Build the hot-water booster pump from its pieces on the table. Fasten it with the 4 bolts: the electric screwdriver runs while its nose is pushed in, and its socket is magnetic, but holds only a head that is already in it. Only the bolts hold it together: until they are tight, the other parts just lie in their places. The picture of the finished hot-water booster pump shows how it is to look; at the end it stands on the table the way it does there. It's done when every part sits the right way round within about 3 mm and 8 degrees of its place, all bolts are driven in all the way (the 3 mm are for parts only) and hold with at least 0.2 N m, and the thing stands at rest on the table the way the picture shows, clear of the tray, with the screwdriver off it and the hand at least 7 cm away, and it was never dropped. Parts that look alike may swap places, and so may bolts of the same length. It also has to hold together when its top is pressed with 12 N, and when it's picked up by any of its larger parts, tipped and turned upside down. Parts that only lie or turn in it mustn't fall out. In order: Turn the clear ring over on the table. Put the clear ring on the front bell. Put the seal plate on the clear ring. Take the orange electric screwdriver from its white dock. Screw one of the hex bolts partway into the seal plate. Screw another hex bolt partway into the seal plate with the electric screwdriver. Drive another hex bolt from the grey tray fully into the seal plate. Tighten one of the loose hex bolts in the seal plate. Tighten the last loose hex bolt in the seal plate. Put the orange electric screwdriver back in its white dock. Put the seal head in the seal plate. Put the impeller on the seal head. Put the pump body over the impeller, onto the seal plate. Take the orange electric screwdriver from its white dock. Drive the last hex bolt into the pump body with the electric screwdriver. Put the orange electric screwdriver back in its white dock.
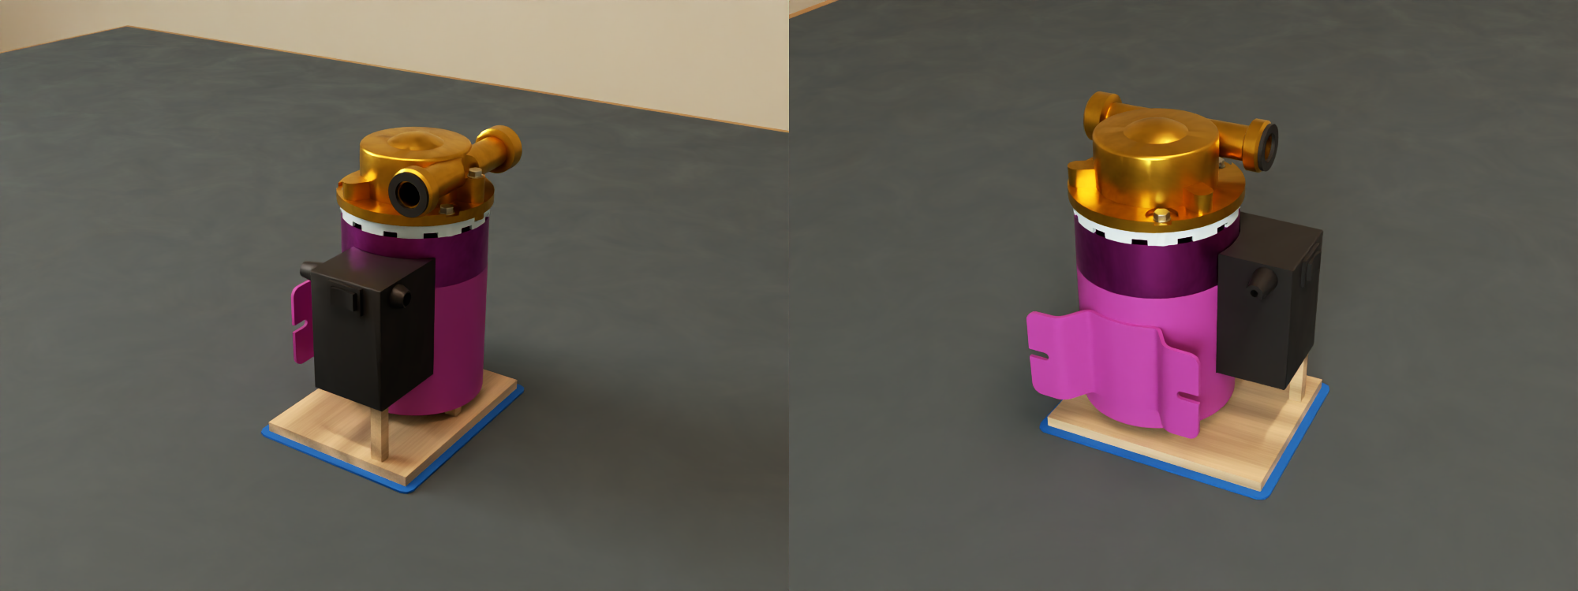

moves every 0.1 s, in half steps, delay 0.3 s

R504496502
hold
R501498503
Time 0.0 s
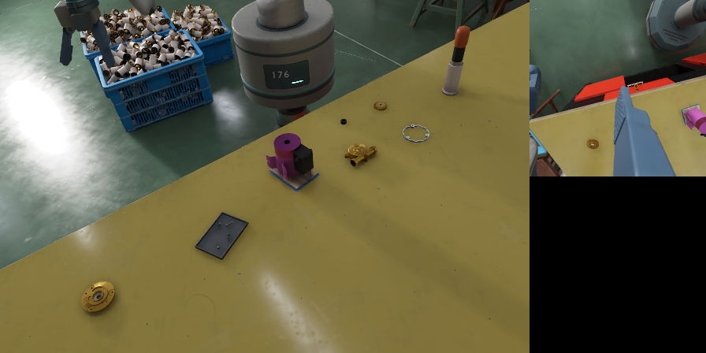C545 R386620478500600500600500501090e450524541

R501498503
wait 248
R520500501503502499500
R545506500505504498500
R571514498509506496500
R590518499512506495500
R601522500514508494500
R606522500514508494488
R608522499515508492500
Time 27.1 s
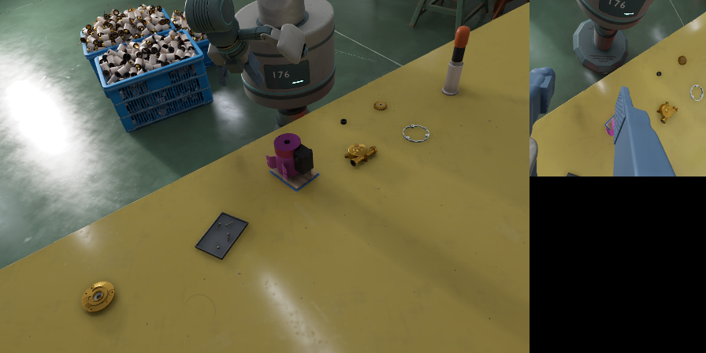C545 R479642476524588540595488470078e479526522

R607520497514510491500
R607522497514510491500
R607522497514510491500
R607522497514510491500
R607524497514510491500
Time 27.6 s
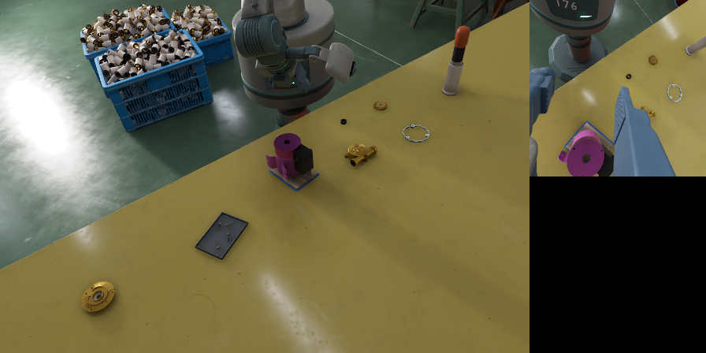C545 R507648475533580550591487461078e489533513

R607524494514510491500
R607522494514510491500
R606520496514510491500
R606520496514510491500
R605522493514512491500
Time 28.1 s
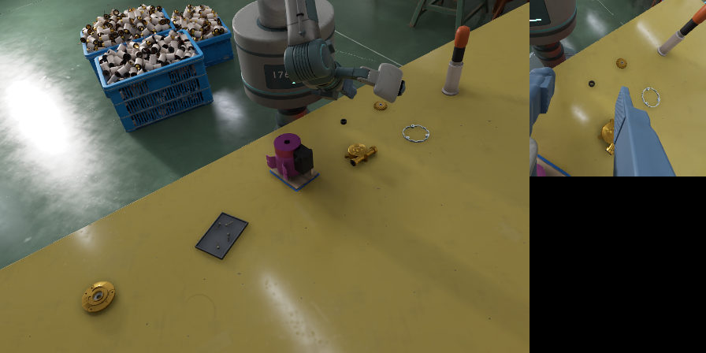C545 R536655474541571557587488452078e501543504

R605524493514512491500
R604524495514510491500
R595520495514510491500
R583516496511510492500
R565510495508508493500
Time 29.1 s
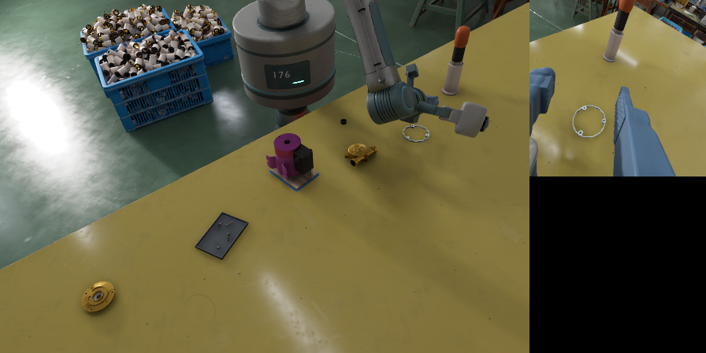C545 R585666472557551565577493437078e524568494

hold
R497500501
R497510501
R497528501e499536497
R499542502e500554500
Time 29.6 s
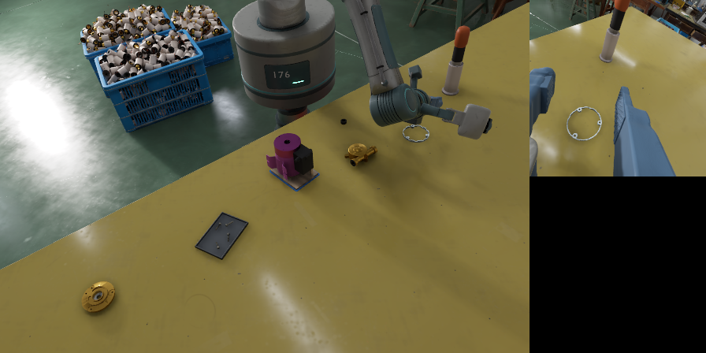C545 R587666471558550564577493437078e525568494

R499552502e499562502
R499548502e498562504
R498546504e498558504
R499536502e497550505
R497520501e497534505
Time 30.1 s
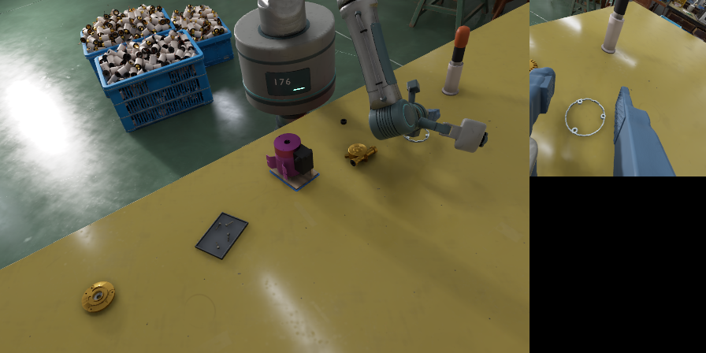C545 R587677471558550564577493437078e525577493

hold
hold
hold
hold
hold
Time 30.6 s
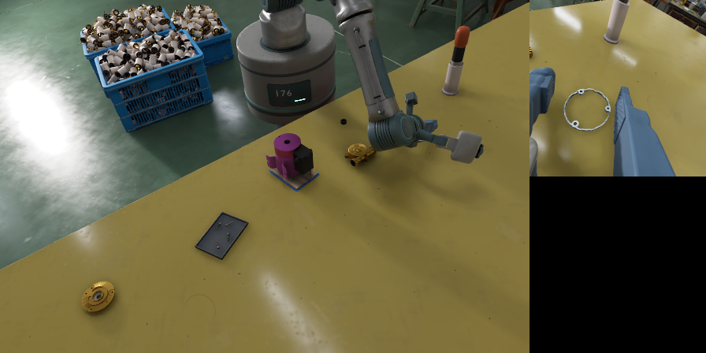C545 R587684471558550564577493436078e524586494

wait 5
R499498502
R497502501
R497506501
R496508498
R496508498
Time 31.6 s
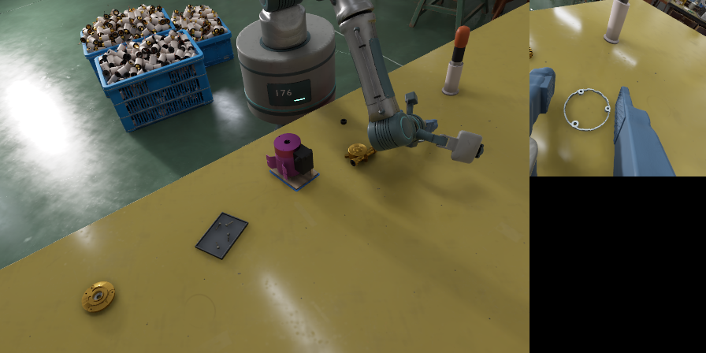C545 R587684471558550564577493436078e525586494

R498508499498502499500
R497506501
R497506501
R497508501
R499508502
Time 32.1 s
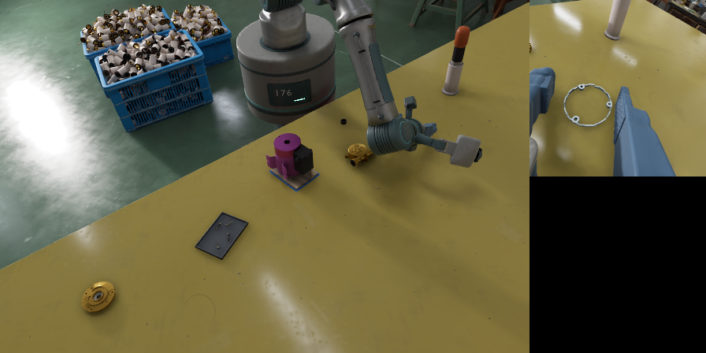C545 R586687470558550564577492436078e524588493

R499508502
hold
R497502501
hold
R498500504
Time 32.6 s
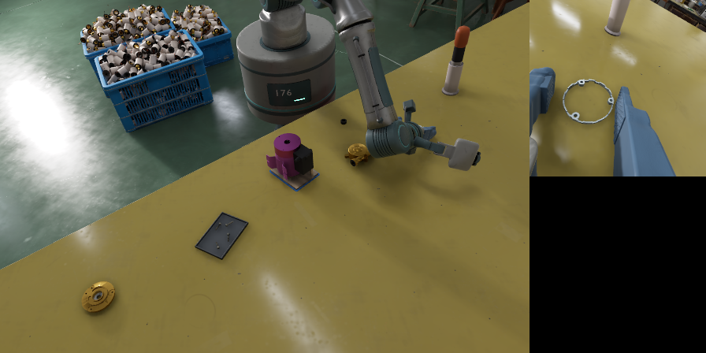C545 R586690470559550564576492436078e525590492

R498500504
R499500502
R499496502
hold
hold
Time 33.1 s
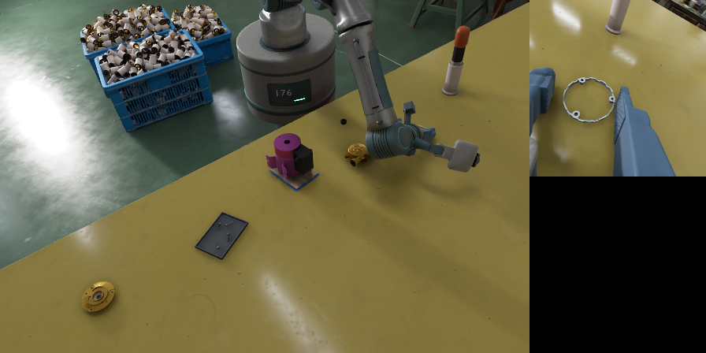C545 R586690470559550564576492436078e525591492

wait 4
R499498502500500500485
hold
hold
hold
R502500501499500497496
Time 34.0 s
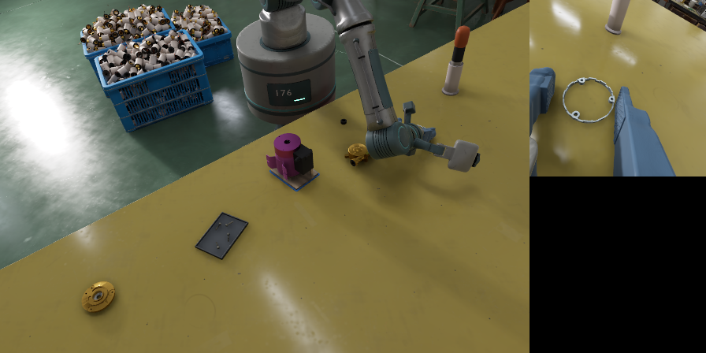C545 R586690470559550564576492436078e525591492

hold
hold
R499498502
hold
hold
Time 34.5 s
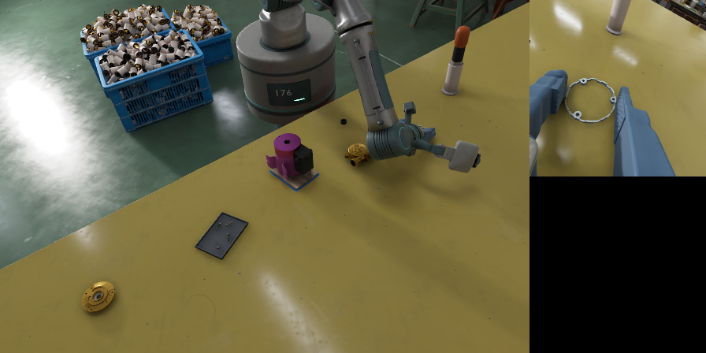C545 R586690470558550564577493436066e525591492

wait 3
R499496502
R499476502
R499454502497500496500
R497452501490494493500
R497466501480486487500
R496476498474482485500
R494478495472482484500
R492480494472482484500
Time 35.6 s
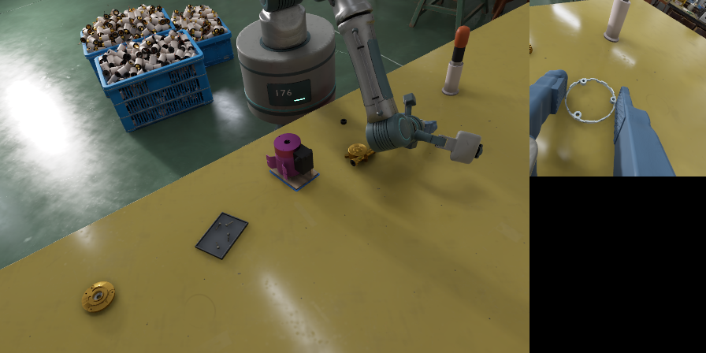C545 R586684470559551563577488438066e524586494

R491480491472482484500
R491482491472482484500
R490482488472482484500
R489484487472480484500
R489486487472480484500
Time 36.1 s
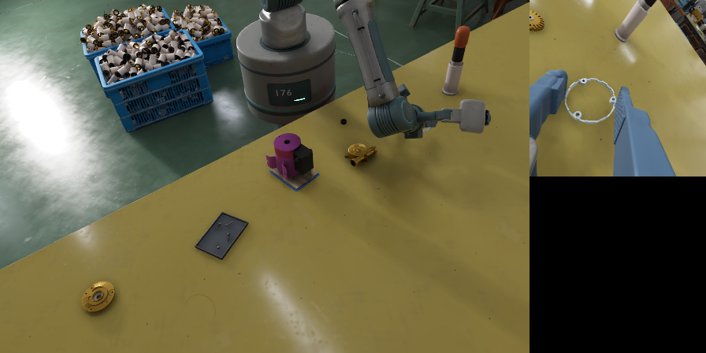C545 R585678468556558559583463458066e523579497

R489486486472482484500
R489488486473482482500
R487488486473482482500
R488490485472482484500
R488490485472482484500
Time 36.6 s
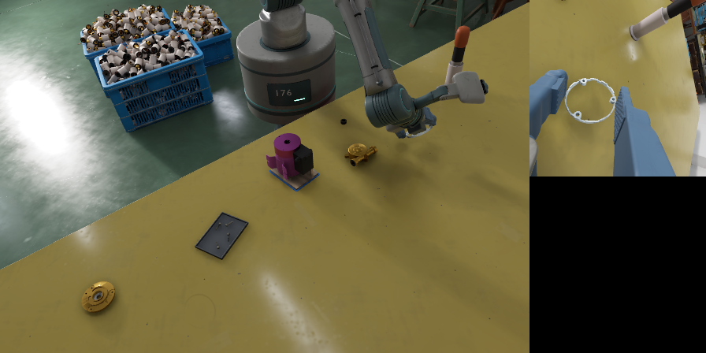C545 R582675464556564553580442485066e521574499

R488492485472482484500
R487494482472482484500
R489494483472482484500
R489494483471482483500
R486496484471482483500
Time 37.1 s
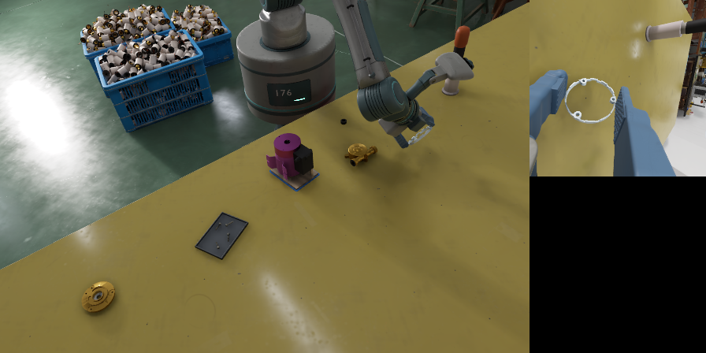C545 R580673460558567546570430515066e518570500

R486498484472482484500
R489500483472482484500
R490502484472482484500
R489504486472482484500
R488506485472482484500
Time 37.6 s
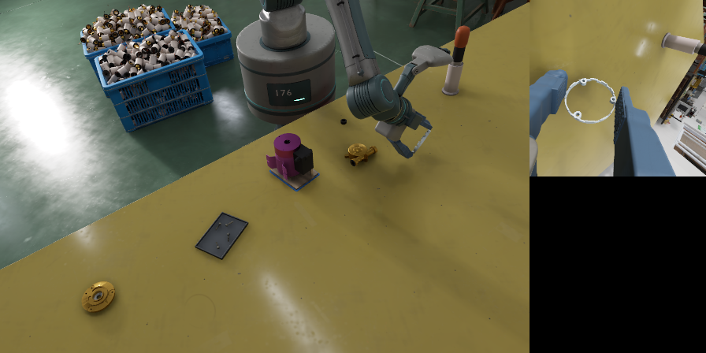C545 R577673455561569538553428545066e516568501

R489506486472482484500
R491508486472482484500
R492510489472482484500
R490512488473482482500
R490512488472482481500
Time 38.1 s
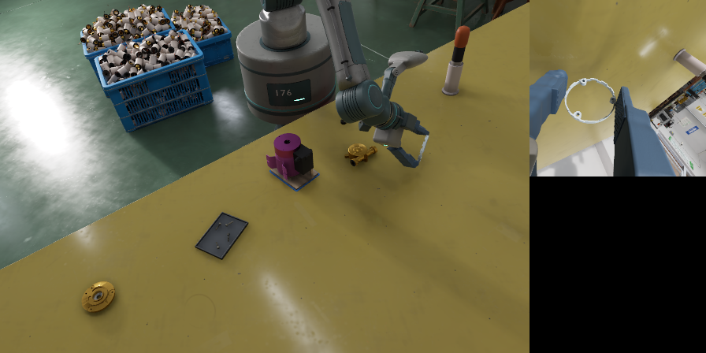C545 R574675450566568531532437571066e513569500

R492512489471482483500
R493512492472482484500
R493514492472482484500
R491514491472482484500
R491514491472482484500
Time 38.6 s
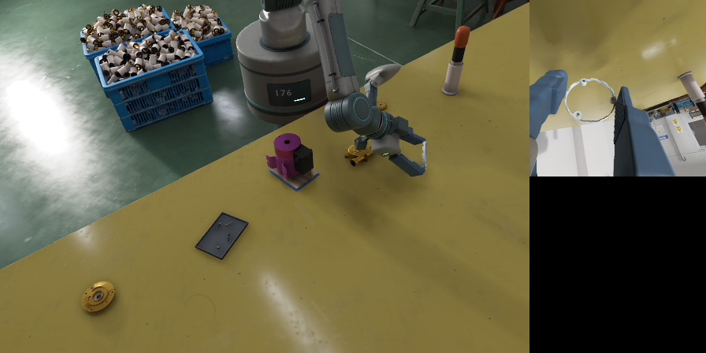C545 R572678446572565526509455589066e510572497

R494514490472482484500
R495514493472482484500
R495512493472482484500
R495516497476486485500
R495518497483490489500
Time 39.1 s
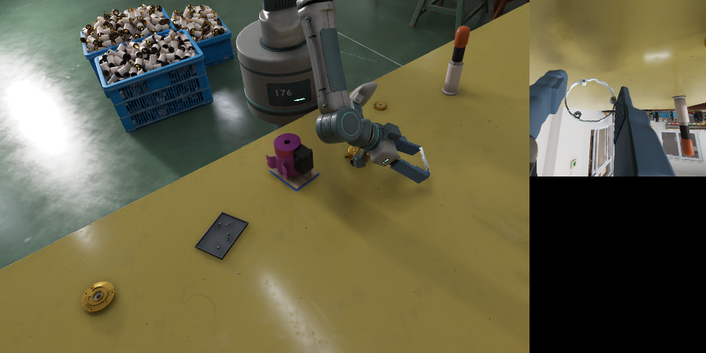C545 R571683444577559523487479597066e508577494

R492516498491494495500
R489514499496496500500
R489510499497498514500
R489506499494496529500
R494504499492496537500
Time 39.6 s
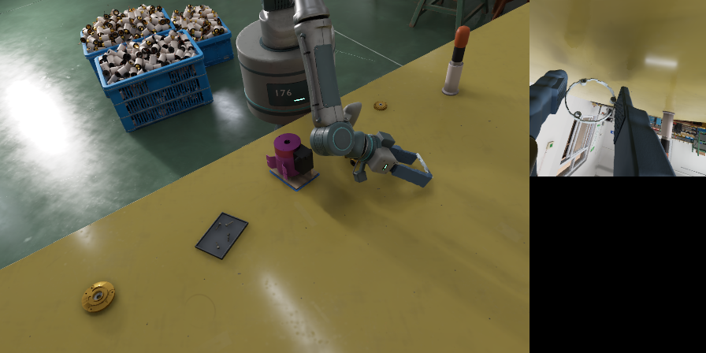C545 R569688442581555522474499597066e506582491

R496506500493498539500
R497508501492498541500
R499508502492498541500
R503508504494498542504
R502510505494498542500
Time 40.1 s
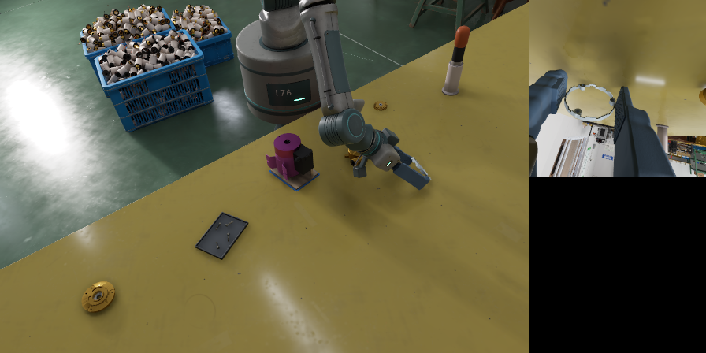C545 R566690441566572521471498596066e510577494

R504512506494496542500
R499506502493496539504
R498496504500500500500
R498494504
hold
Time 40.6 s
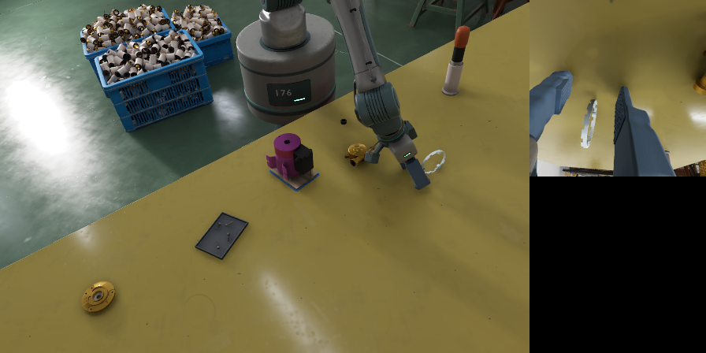C545 R566692441535592517471494596060e520572500

hold
hold
hold
R497496501500500500515
hold
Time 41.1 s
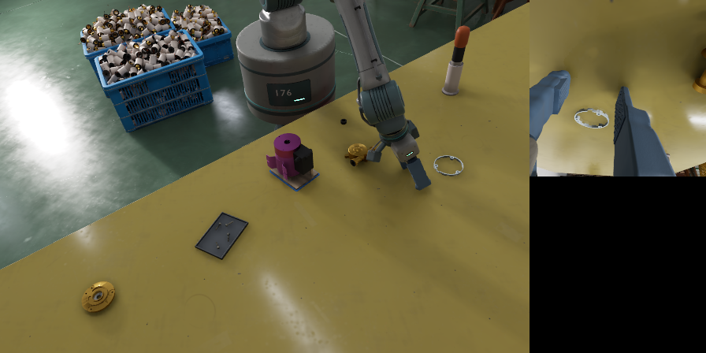C545 R566692441535592517471494596063e520572500

hold
hold
hold
hold
hold
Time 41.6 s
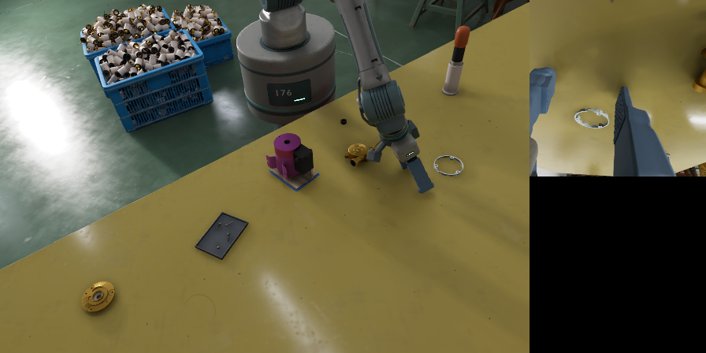C545 R566692441535592517471493596078e520572500

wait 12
R496484503
R495466504
R495464504497500510500
R496476503494500524500
R497488501493500535500
R498490499492500538500
R499490502491500540500
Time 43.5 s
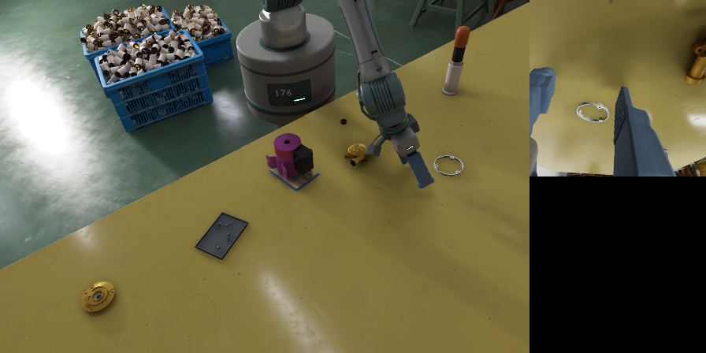C545 R566687442533593516471493596078e520569502

R501490503492500538500
R501490503492500538500
R499490502492500538500
R501490503492500538500
R501490503493500539500
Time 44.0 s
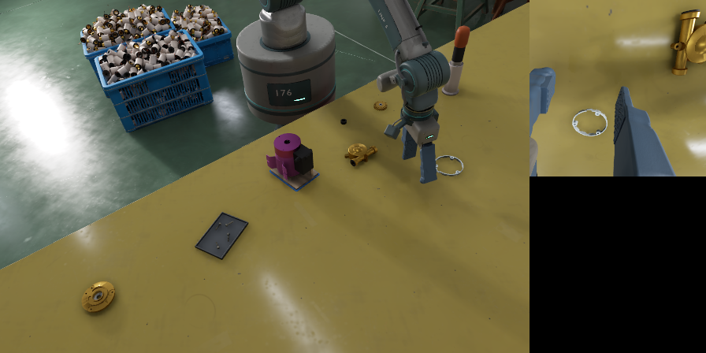C545 R566685442500600510475491596078e530569506

R501490503493500539500
R501490503492500538500
R501490503492500538500
R503490504492500538500
R501496503492500538500
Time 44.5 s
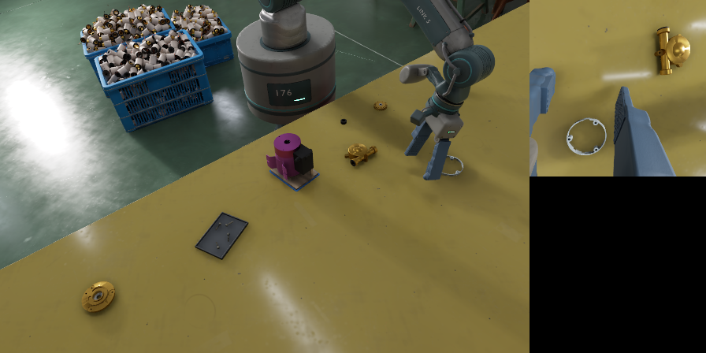C545 R567683442465594503479489597078e542576508

R496500503493500539500
R495510502495500531500
R496520503496498516500
R496516503499498506500
R496506503
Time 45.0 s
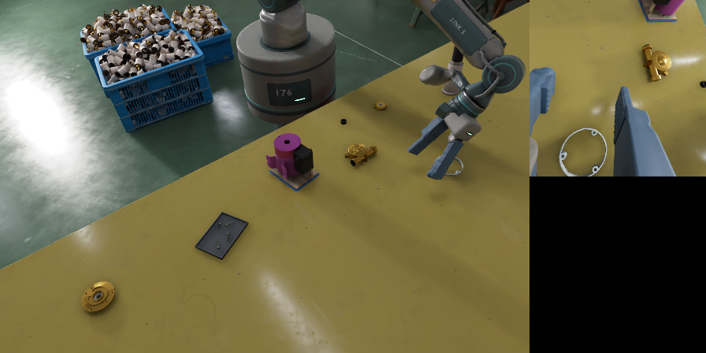C545 R567682442435576497483489598078e554591509

hold
hold
hold
hold
hold
hold
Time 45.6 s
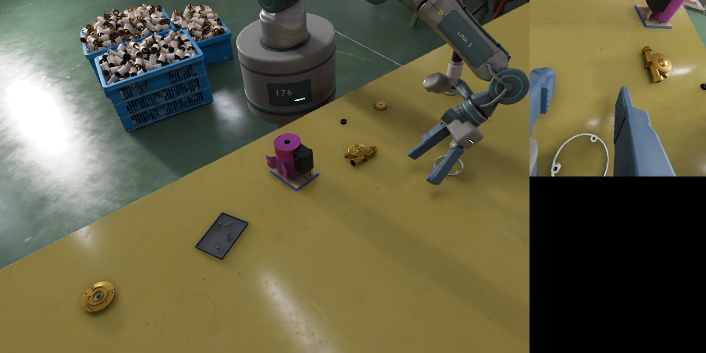C545 R567685442429571496483489598078e556597508

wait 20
R499494502
R503476504
R510458507
R540466518
R570488529
R581508535500502500500
R569512531
R541520521
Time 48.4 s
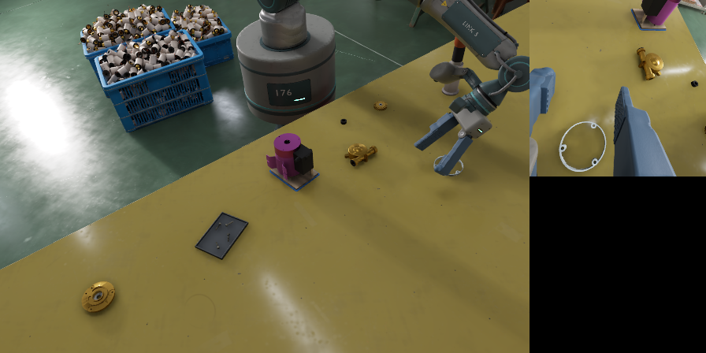C545 R573679444430571496483489598078e558596510

R515528510
R500520504
hold
hold
hold
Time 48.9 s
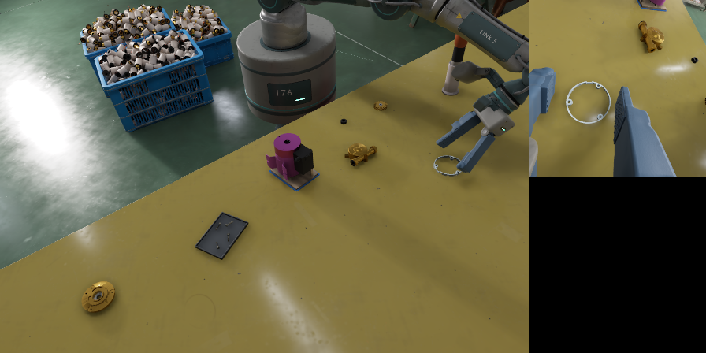C545 R586685449430571497484489598078e565611513

R496498503
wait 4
R496498503500498500500
R495502502500492500500
R495504502500488500500
R496504500498488499500
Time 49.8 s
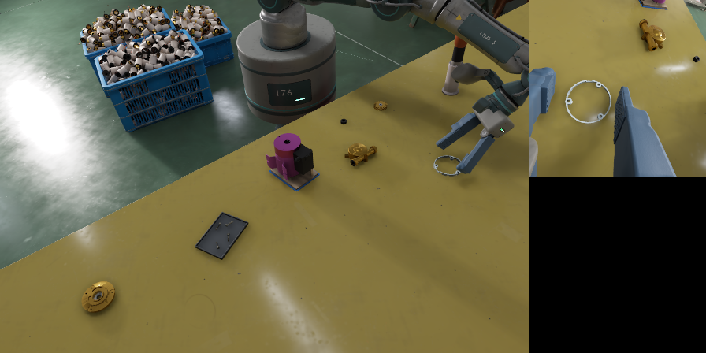C545 R586685449430571497484489598078e565611513

R494504499498488499500
R493506501500488500500
R496506500500492500500
R497506501500496500500
R497506501500498500500
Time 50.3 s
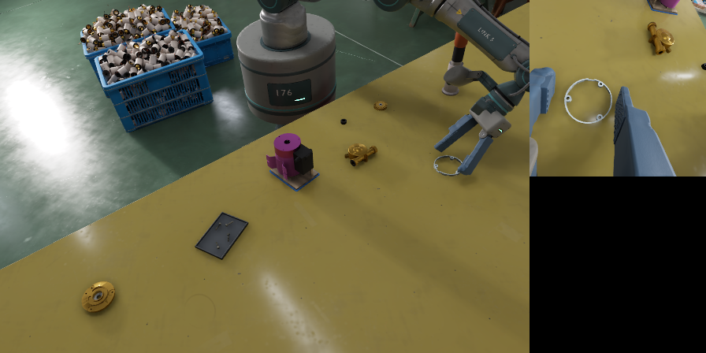C545 R585687449430571489474490596078e565606515

R496506503
R496506503
R496504503
hold
R497500501
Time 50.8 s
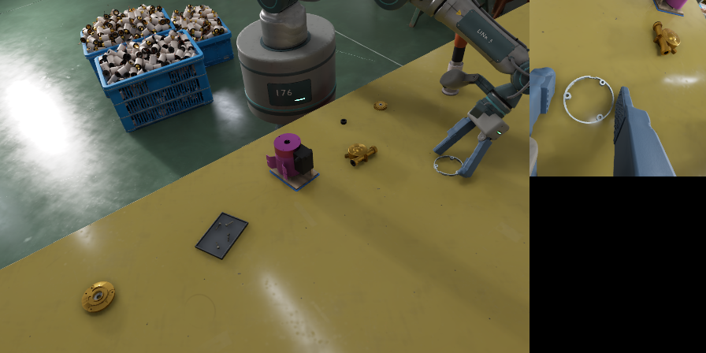C545 R585690449430571487471489595078e566605515

R499500502
R498500504
R498500504
R497500501
R497496501
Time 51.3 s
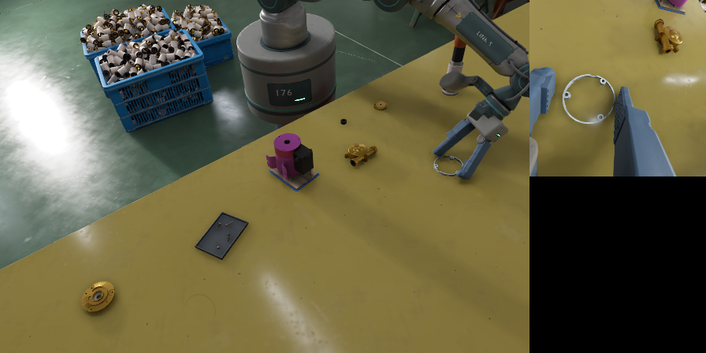C545 R585691448430571487471489595078e566606515

hold
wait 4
R498498504
R498498504500500500485
hold
hold
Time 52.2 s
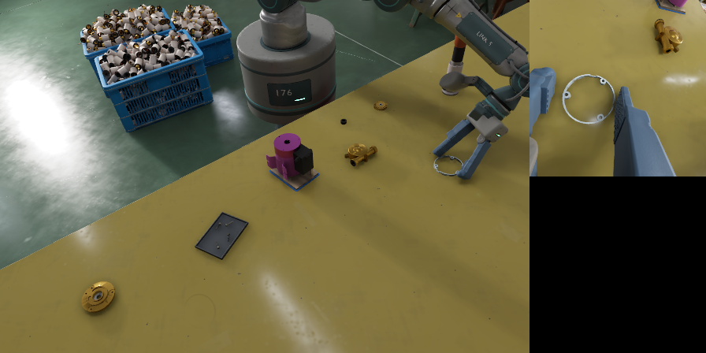C545 R585691448430571487471489595078e566606515

R495500504
hold
R496500503500500500494
hold
hold
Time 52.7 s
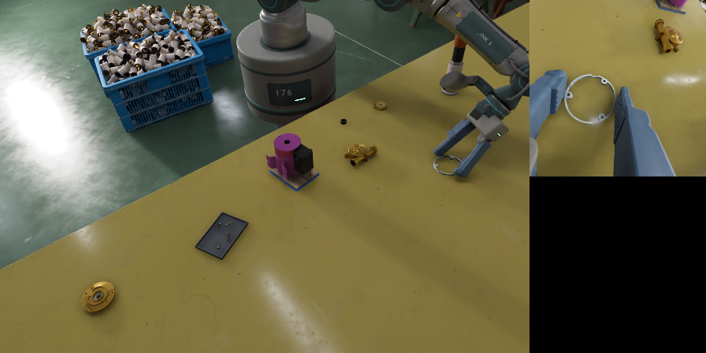C545 R585691448431571487471490595066e566606515

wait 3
R494486504
R492466503501504498500
R486450502498514495500
R476452503497528492500
R467456503497536489500
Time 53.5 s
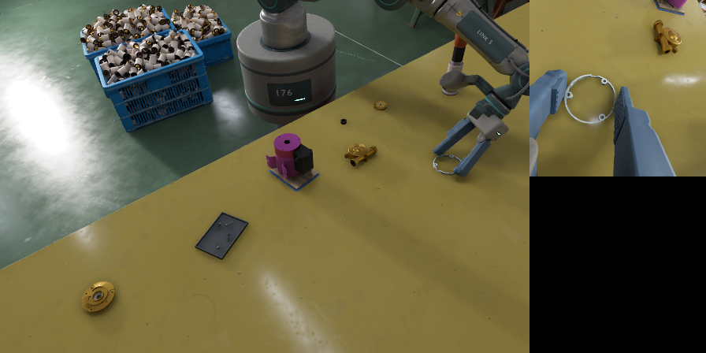C545 R585689449430571487471490595066e566605515

R462460500497538489500
R462460500497538492500
R462462500497536492500
R462464500497536492500
R459464501497538492500
